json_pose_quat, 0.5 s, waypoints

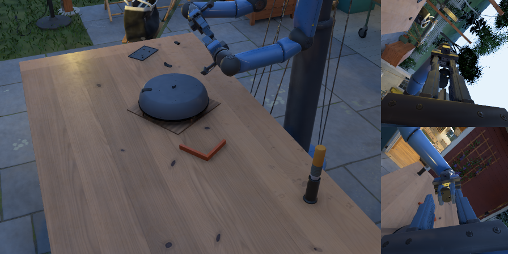R 383 -48 1078, 2 100 -3, 50 2 87, 40. L 412 19 1061, -2 -100 -1, 50 -2 87, 22. Base. Camera 1086 1561 1855, -29 -75 -59, -93 37 -1
{"right": {"position": [0.383, -0.048, 1.078], "rotation": [0.174, -0.191, -0.692, -0.675], "gripper": 0.040}, "left": {"position": [0.412, 0.019, 1.061], "rotation": [0.679, 0.688, 0.176, -0.188], "gripper": 0.022}, "base": [0.000, 0.000, 0.000]}

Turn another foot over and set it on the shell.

{"right": {"position": [0.375, -0.147, 1.029], "rotation": [0.095, -0.297, -0.743, -0.592]}, "left": {"position": [0.417, 0.020, 1.003], "rotation": [0.475, 0.857, 0.108, -0.168], "gripper": 0.011}}
